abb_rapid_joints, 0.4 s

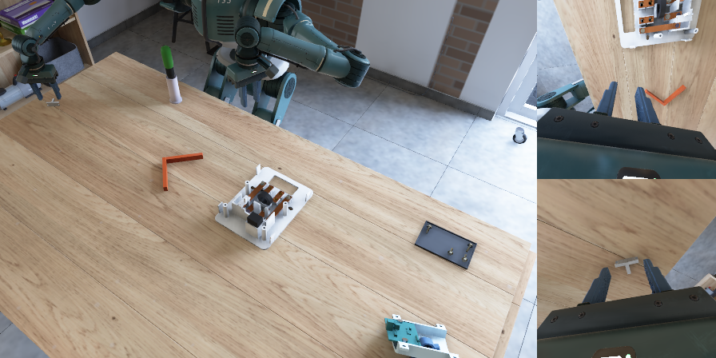R joints 84 58 -101 62 -85 74 -36, 517 -485 46, 0 0 -100, 63 -78 0, 56. L joints 82 73 -56 126 -76 113 124, 331 310 266, 0 0 -100, 94 -35 0, 31. Torso joints 343. Base. Camera 1103 913 1027, -55 -38 -75, -57 82 0
T_ROB_R: MoveAbsJ [83.9,58.2,-101.2,62.1,-85.3,74.4,-35.5], vmax, fine, tool0;
T_ROB_R: g_MoveTo 56.4;
T_ROB_L: MoveAbsJ [81.8,73.5,-55.7,125.6,-75.7,112.7,123.9], vmax, fine, tool0;
T_ROB_L: g_MoveTo 31.4;
Set_torso [343.1];
Set_base [0.0,0.0,0.0];

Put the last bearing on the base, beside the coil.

T_ROB_R: MoveAbsJ [80.8,56.5,-101.3,59.4,-85.1,71.6,-36.8], vmax, fine, tool0;
Set_base [0.0,-0.1,0.0];
